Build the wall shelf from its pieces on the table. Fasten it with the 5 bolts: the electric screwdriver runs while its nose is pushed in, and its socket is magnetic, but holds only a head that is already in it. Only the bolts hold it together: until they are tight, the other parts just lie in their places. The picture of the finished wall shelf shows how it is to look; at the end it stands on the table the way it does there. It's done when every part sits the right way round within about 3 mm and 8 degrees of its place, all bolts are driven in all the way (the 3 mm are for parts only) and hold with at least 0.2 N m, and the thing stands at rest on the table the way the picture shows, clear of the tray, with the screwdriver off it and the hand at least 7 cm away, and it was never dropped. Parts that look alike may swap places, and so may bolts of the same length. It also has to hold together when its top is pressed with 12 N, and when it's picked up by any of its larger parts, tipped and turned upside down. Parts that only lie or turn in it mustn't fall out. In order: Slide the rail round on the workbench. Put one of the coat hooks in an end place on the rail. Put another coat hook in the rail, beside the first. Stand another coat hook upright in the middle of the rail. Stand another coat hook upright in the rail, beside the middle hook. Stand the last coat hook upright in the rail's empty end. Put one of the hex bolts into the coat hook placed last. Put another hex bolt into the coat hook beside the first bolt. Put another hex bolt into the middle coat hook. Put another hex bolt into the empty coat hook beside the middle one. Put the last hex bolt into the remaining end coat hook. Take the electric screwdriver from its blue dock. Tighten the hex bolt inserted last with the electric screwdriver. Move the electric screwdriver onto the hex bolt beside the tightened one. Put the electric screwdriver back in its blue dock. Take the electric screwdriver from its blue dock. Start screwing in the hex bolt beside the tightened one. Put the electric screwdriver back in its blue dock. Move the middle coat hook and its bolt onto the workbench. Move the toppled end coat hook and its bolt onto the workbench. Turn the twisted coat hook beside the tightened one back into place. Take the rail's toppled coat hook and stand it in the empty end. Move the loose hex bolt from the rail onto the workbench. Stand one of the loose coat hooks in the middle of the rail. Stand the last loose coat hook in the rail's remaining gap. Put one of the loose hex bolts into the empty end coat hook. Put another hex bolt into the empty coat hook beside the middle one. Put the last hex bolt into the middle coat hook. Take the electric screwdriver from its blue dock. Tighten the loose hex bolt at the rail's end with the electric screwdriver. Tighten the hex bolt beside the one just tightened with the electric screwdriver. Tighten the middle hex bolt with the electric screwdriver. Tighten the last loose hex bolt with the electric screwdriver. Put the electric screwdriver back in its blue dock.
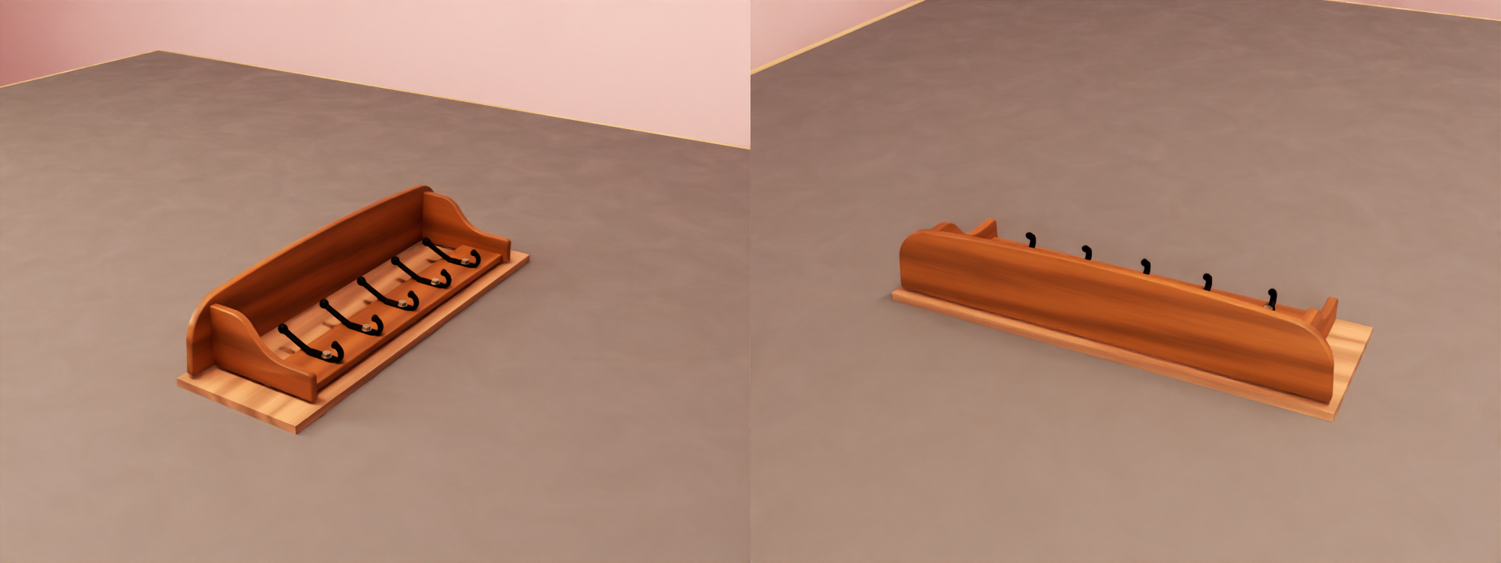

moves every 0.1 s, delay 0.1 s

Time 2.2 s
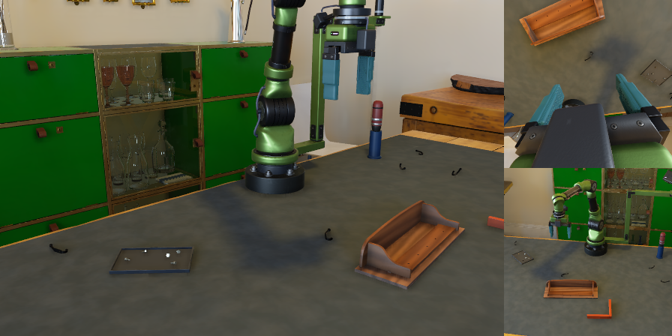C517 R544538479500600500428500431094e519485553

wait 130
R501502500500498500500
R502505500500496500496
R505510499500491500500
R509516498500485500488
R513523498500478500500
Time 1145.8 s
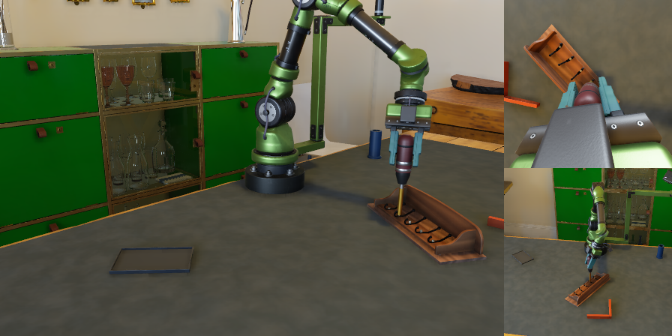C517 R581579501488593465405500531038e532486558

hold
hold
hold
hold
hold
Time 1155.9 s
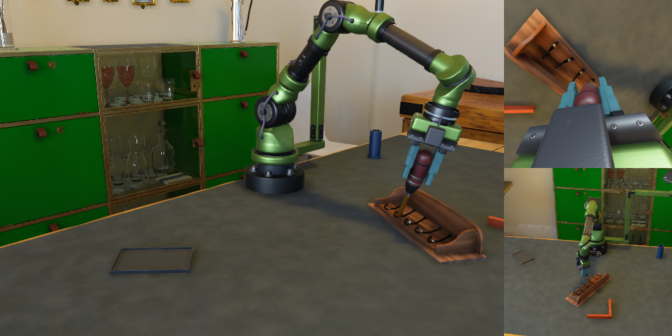C517 R584583487477597510407475526038e548501536

R500492498500500500500
R500487501495500499500
R499485505491500498500
R499486505487500497500
R499487503485500496500
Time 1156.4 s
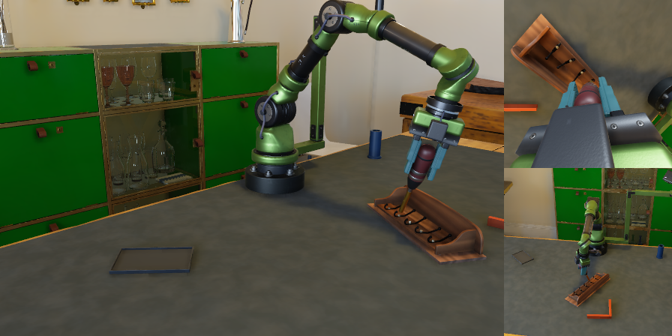C517 R584579487478597505406477527038e547499538

R500489502484500496500
R500491502484500497500
R499494503485500497500
R499496504488500497500
R500498504491500498500
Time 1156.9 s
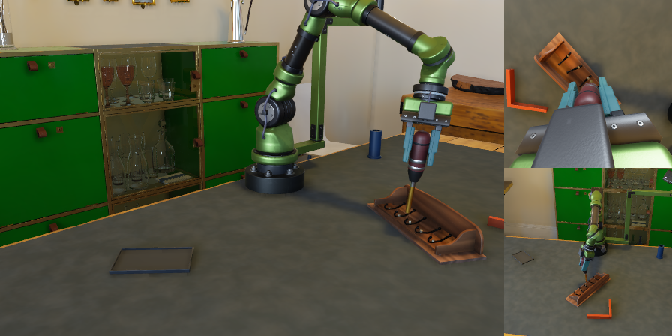C517 R584574488485596475405493531038e539490551

R500498503493500499500
R499499503496500499500
hold
hold
hold
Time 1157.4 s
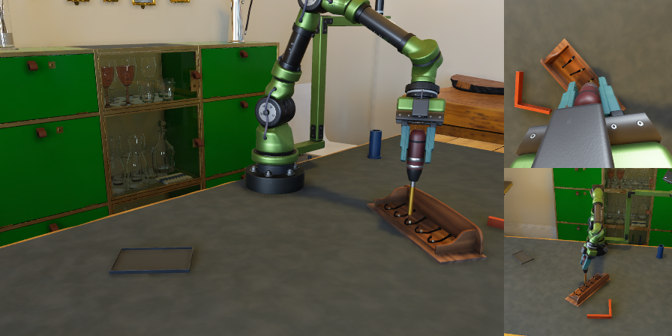C517 R584574490488593465405500531038e536488555

hold
Re503500503
hold
hold
hold
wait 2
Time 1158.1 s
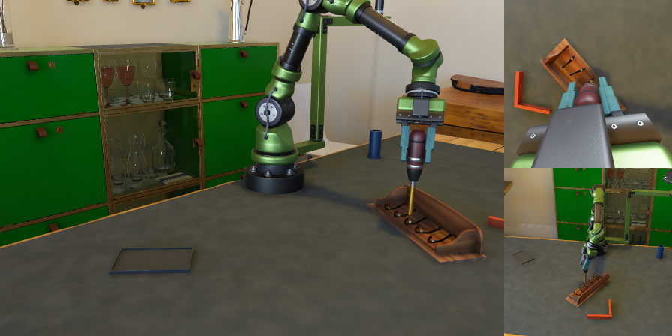C517 R584574490488593465405499531038e537488556

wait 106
R501501499
R502503499
R502505500
R501505500
R500505500
R500503500
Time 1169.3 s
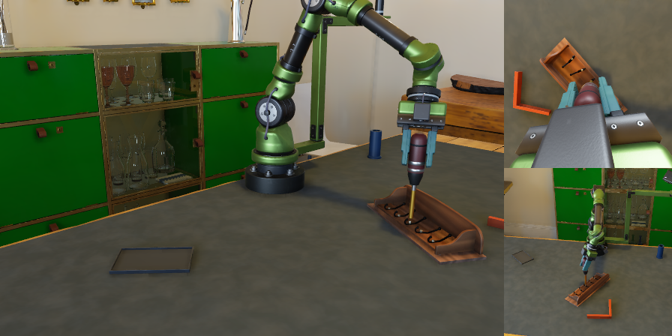C517 R584576490488593465405499531038e538488555

R500501500
hold
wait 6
R500499501
R500500501500499500500
hold
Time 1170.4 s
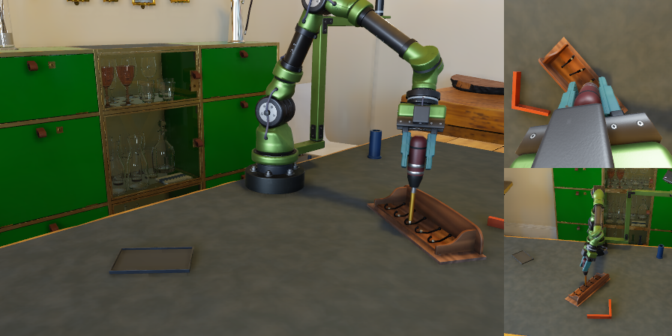C517 R584577490488593465405499531038e539489555

hold
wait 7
R500501500
R500502500
hold
hold
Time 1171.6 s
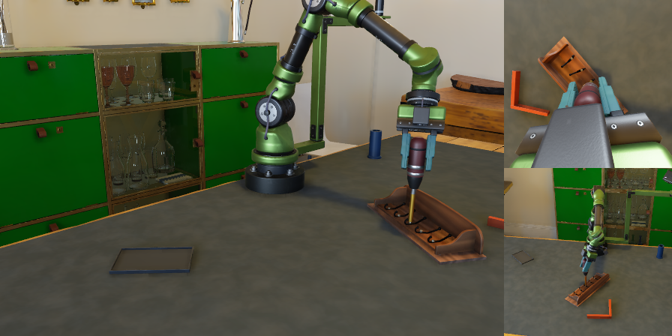C517 R584578490488593465405500531038e539489555

hold
R499500500
hold
hold
hold
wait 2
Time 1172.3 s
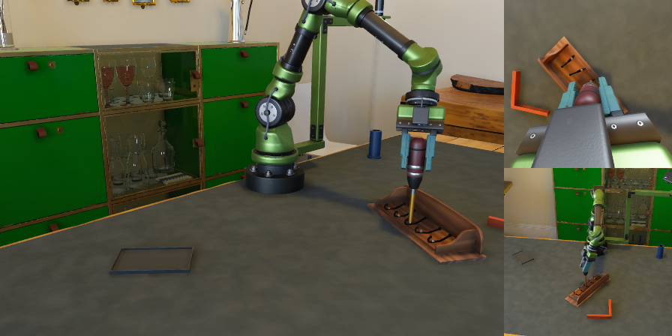C517 R584578490489593465405500531038e539489555

hold
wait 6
R499500500
hold
hold
R499500500
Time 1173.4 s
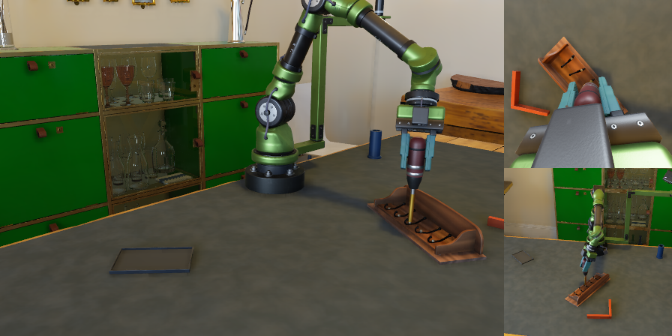C517 R584578490489593465405500531038e538489555

hold
hold
hold
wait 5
R501499500500502500500
R501499500500504500500
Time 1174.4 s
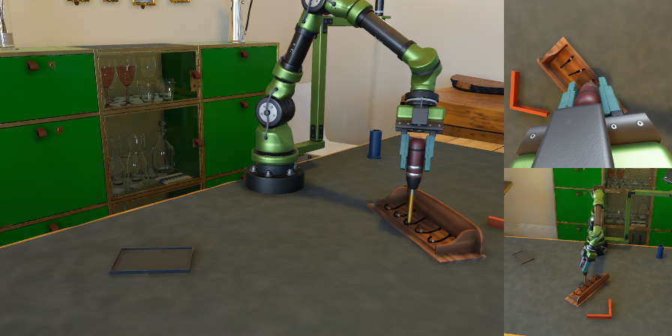C517 R584578490488593465405499531038e539489555

hold
hold
hold
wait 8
R500500500500499500500
R500502500
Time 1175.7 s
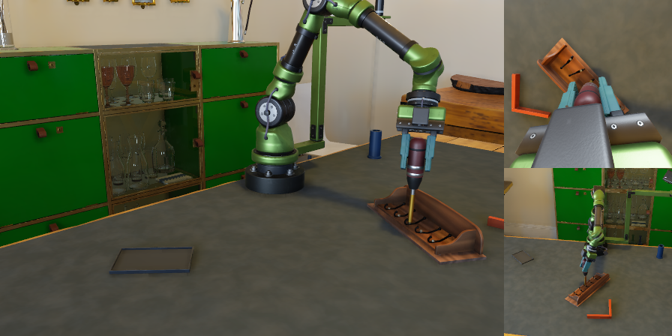C517 R584578490487593466406499534038e539489555

R500503500
R500504500
R500505500
hold
hold
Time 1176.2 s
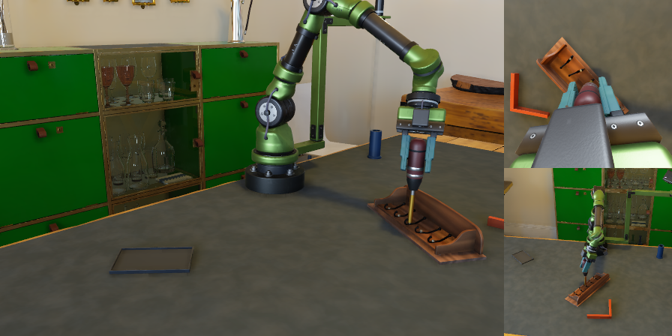C517 R584579489487593466406499533038e540489555

hold
hold
hold
hold
hold
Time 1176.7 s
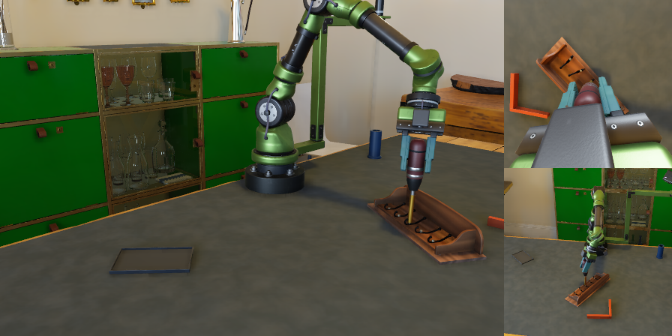C517 R584579490487593466406499533038e540489555

hold
Re504501503
hold
hold
hold
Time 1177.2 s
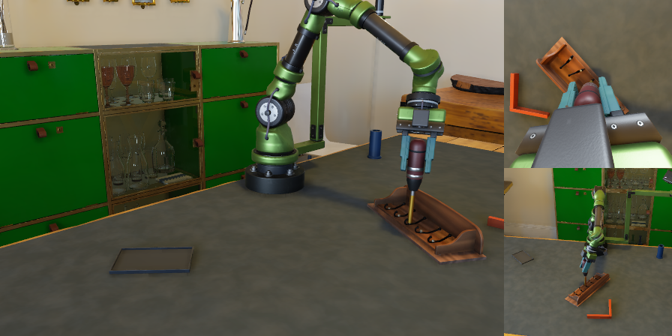C517 R584579489487593466406499533038e540489555

hold
hold
hold
hold
hold
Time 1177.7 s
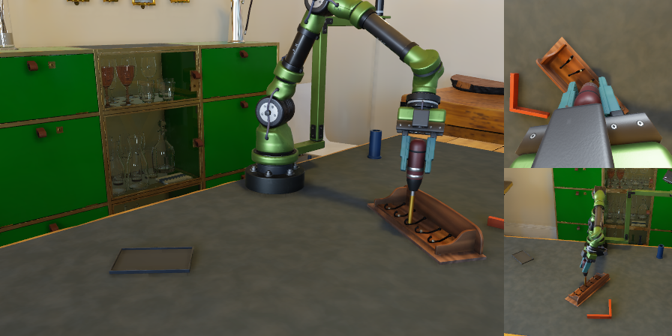C517 R584579490487593466406499533038e541489555

hold
hold
hold
hold
hold
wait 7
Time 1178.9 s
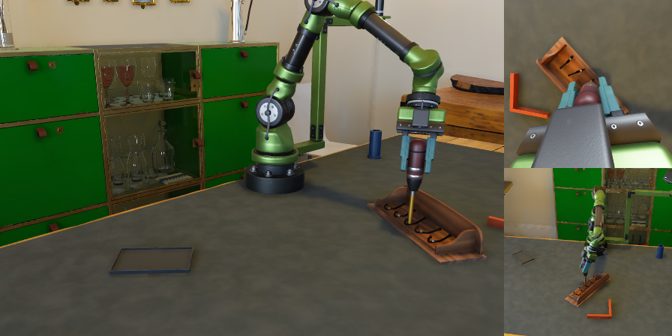C517 R584579490487593466406499533038e541489555

hold
hold
hold
hold
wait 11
R500503500
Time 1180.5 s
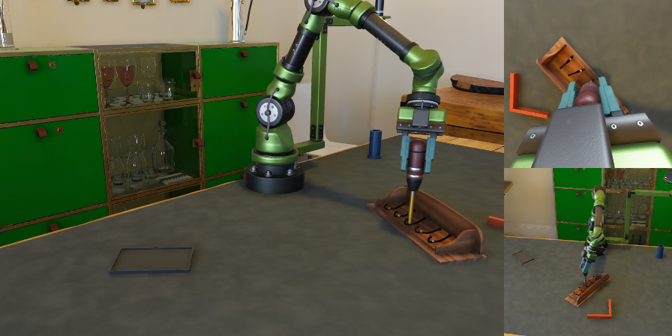C517 R584579490487593466406499533038e541489555

R500504500
hold
hold
hold
hold
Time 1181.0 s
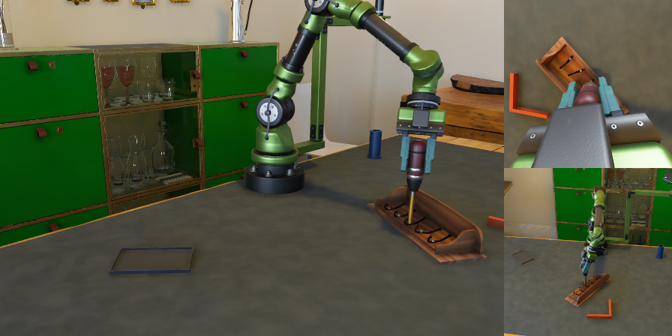C517 R584579489487593466406499533038e541489555

hold
hold
hold
hold
R500504500
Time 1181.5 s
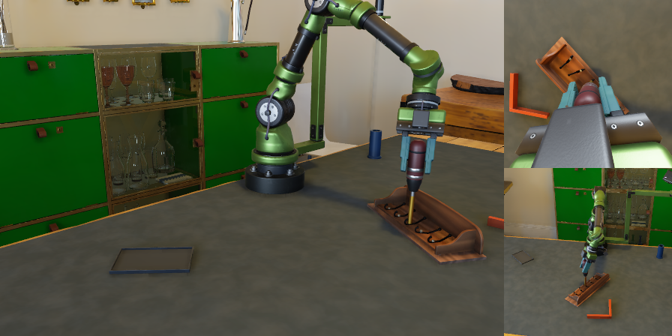C517 R584579489487593466406499533038e541489555

hold
hold
hold
hold
hold
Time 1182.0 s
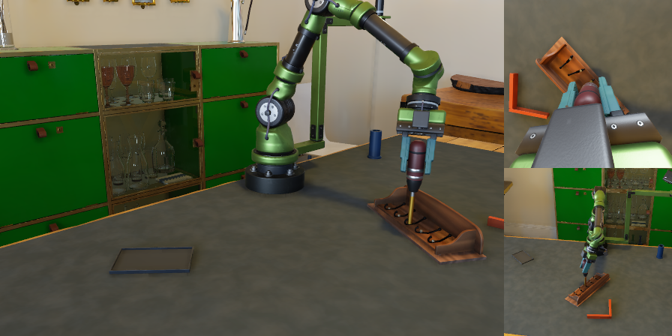C517 R584580489487593466406499533038e541489555

hold
hold
hold
hold
R500504501
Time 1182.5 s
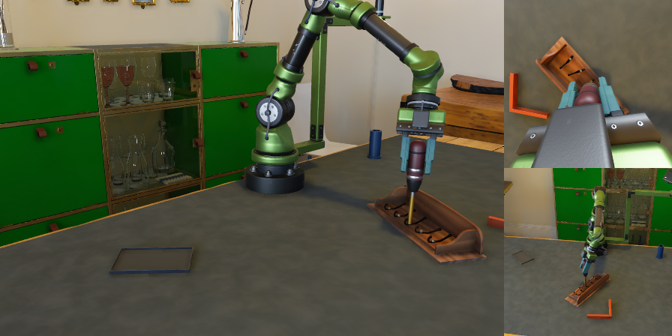C517 R584580489487593466406499533038e541489555

hold
hold
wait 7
R500503500
R500501499501500500500
R500501497503500500500
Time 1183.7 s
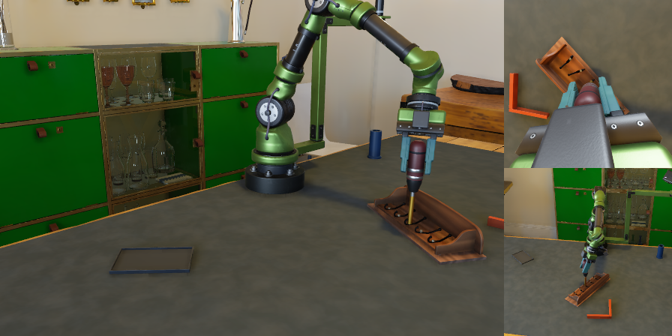C517 R584580489487593466406499533038e541489555

R501502494506500501500
R502503490509501502500
R503504487512501503500
R503506484514500503500
R504507482515500503500
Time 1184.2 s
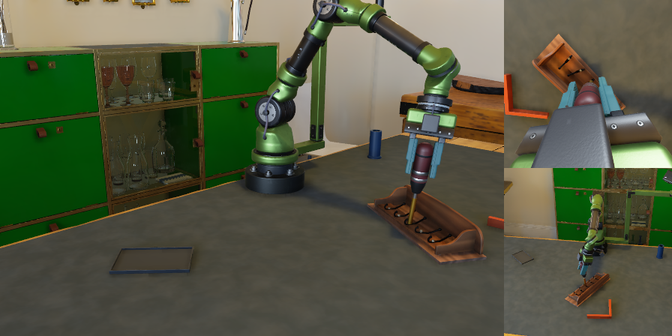C517 R585580484483597483406489532038e545493548

R504508481515500503500
R504508482514499503500
R503507485512499502500
R502503488509500501500
R501499492505500501500
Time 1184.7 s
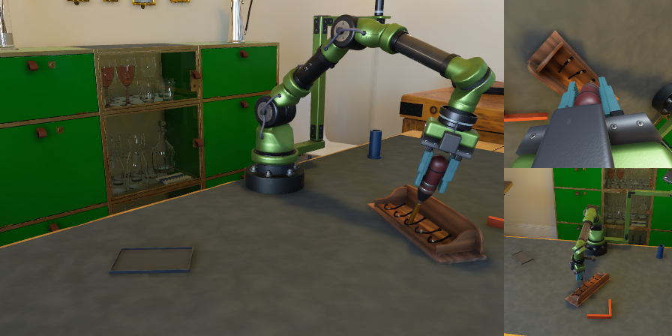C517 R587583476476597511407474527038e554508531

R501493498501500500500
R500489501497500499500
R500486504492500498500
R499486505488500498500
R499486504485500497500
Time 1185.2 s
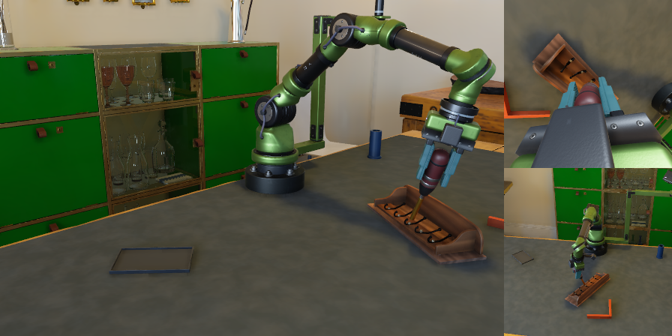C517 R587579475478597504407478528038e553508531

R499488502484500496500
R500491502484500496500
R500493503485501497500
R499495504487501497500
R499497504489500498500
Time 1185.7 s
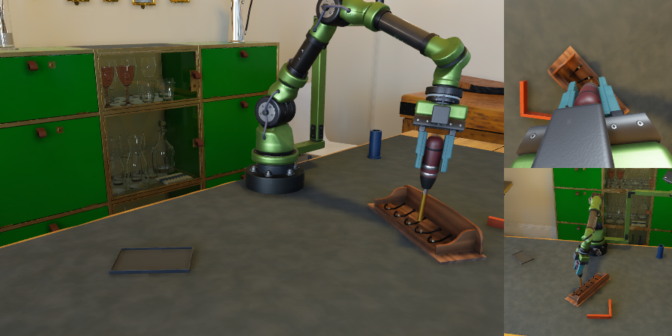C517 R587574477485596475406494533038e547495545

R500498504493499499500
R500499503496500499500
R499499501
hold
R500499500
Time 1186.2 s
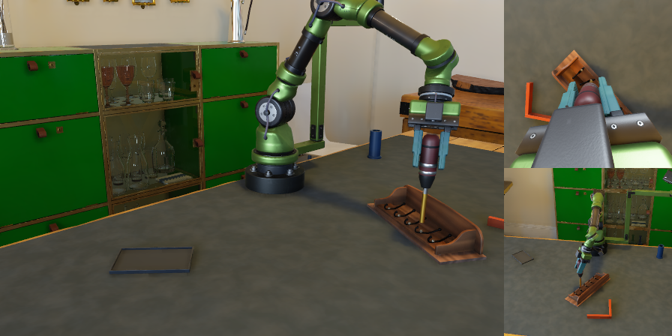C517 R587574478487593466406499533038e544492551

hold
Re504501504
hold
hold
hold
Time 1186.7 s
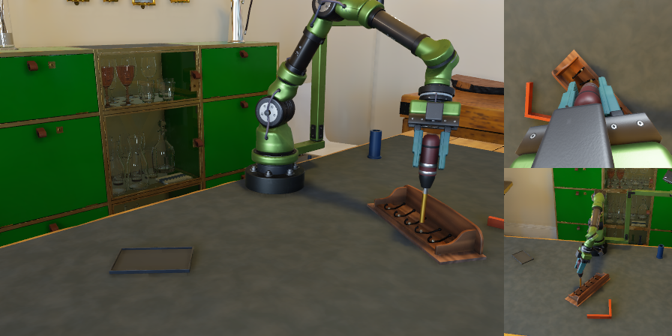C517 R587574478487593466406499533038e545492552

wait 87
R502499499
R505500496
R508501494
R508502493
R508502493
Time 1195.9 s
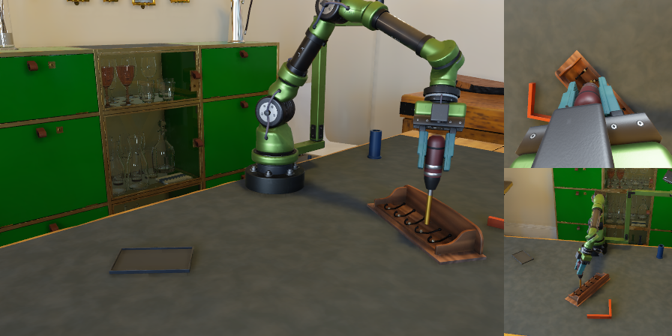C517 R589574476487593466406499533038e547494550

R509501493
R508502495
R504504497
R501506499
R500506500
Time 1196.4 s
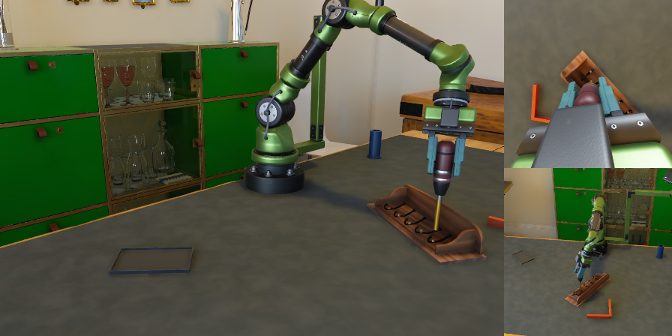C517 R593576474487593466406499533038e551497548

R500506501
R500505501
R501503501
R502500503
R503499505
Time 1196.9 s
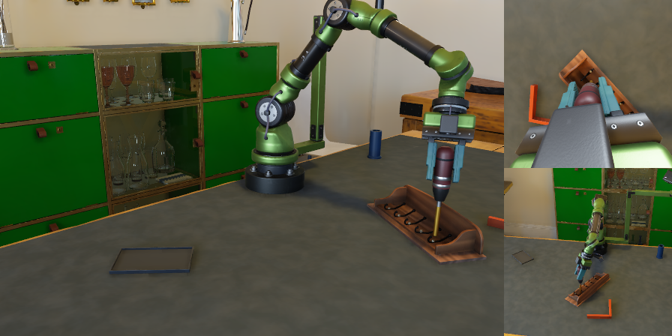C517 R593579474487593466406499533038e551497547

R502499505
R501499505
R501499505
R501499504
R501499503
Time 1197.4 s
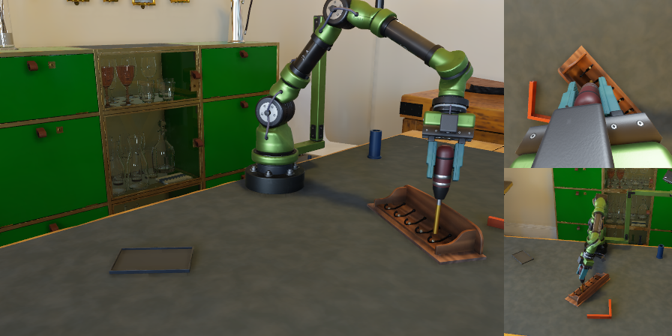C517 R594579477487593466406499533038e551497549

R501499503
R501499503
R500499502
hold
hold
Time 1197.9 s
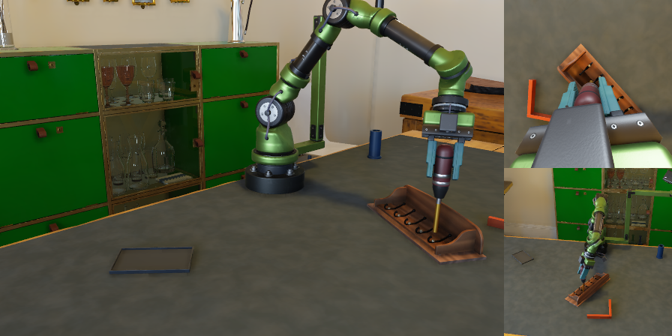C517 R594579478487593466406499533038e551496549

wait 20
R500499499
R500498498
R500496499
R500493500
R500490500
R500490500
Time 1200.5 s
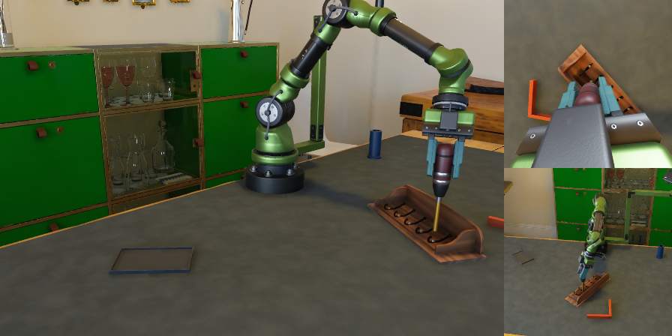C517 R594578478487593466406499533038e551496549

R497491501
R493493502
R490496502
R487498501
R487499500
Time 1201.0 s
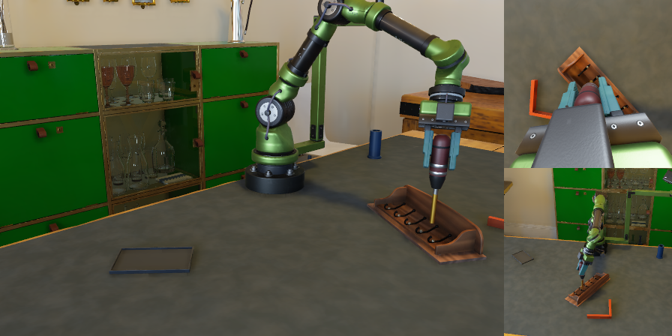C517 R591574478487593466406499533038e548494551

R490499500
R495499500
R498499500
hold
hold
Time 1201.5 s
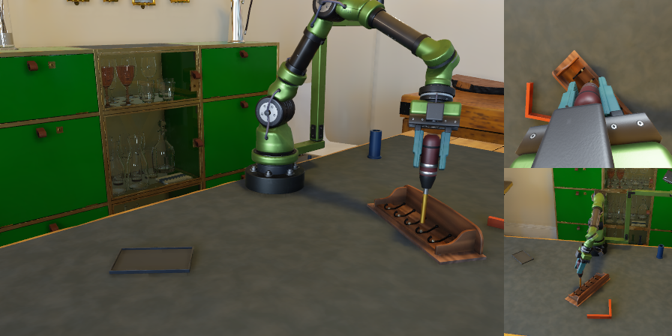C517 R587574478487593466406499533038e545492552

Re503500504
hold
hold
hold
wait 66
R500501500
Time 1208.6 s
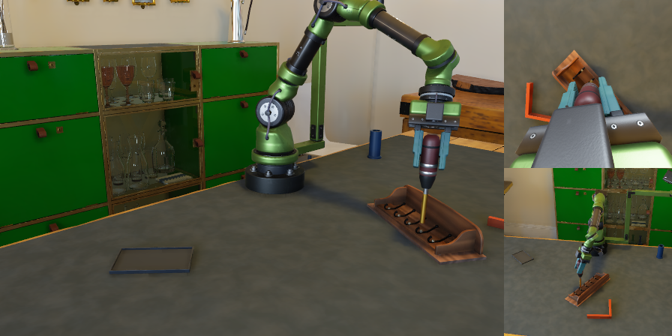C517 R587574478487593466406499533038e546493552

R500503500
R500505501
R500507501
R500506500
R500504500
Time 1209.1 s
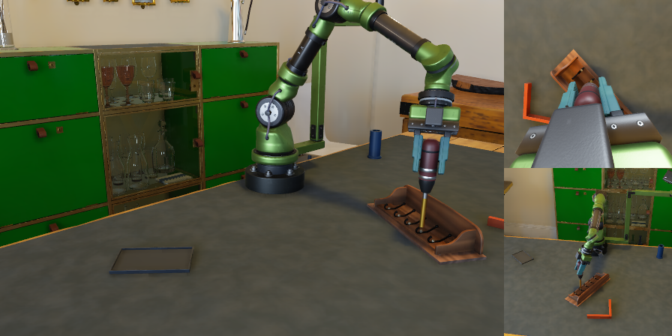C517 R587577478487593466406499533038e547493552

R500502500
hold
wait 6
R500501500
R500503500
hold
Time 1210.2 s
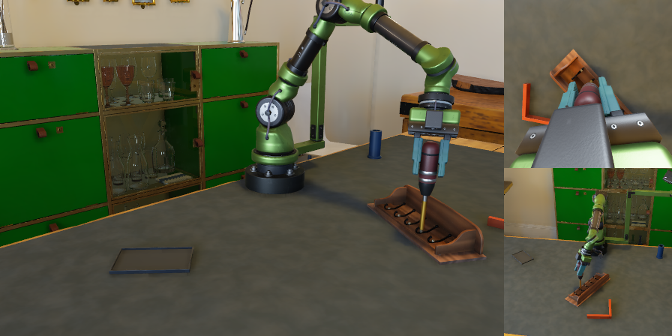C517 R587578478487593466406499533038e547493552

hold
hold
hold
hold
hold
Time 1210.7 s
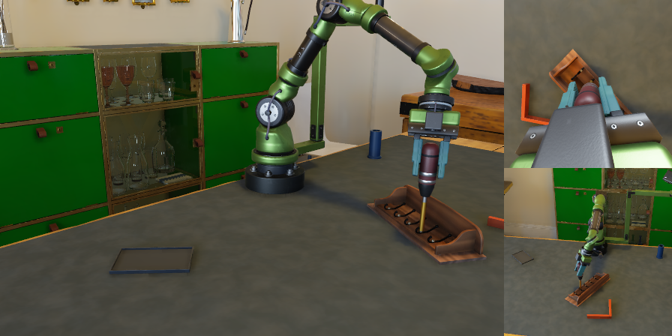C517 R587578478487593466406499533038e548494552

hold
hold
hold
hold
hold
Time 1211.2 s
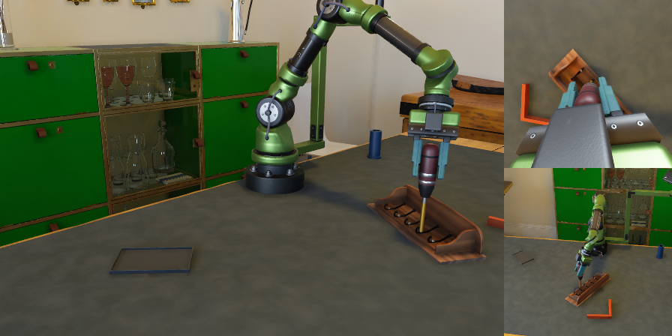C517 R587579478487593466406499533038e548494552

hold
R500499500
hold
R500500500
R500502500
